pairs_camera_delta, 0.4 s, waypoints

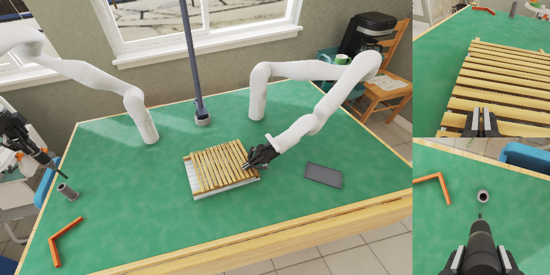R -631 28 666, 9 69 72, -45 -61 65, 36. L 189 127 861, -78 58 25, -38 -74 55, 3. Camera 795, -10 -69 -72

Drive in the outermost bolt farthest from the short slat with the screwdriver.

R: position x=+107 y=-29 z=+19 rotation rx=-2.1 ry=-16.7 rz=-17.8 grip=-10 | L: position x=+0 y=+1 z=+1 rotation rx=+0.1 ry=+0.1 rz=+0.0 grip=+4
